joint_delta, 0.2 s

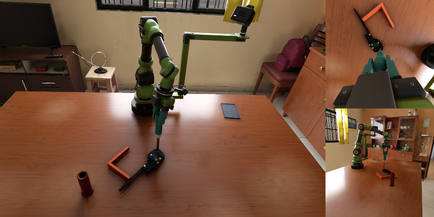R joints -18 7 -3 102 -33 82 56, 371 66 229, 7 -15 -99, -87 -48 1, 37. Camera 1037 26 797, -79 7 -61, 4 100 5

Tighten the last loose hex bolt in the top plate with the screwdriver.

R501501500508506487506490
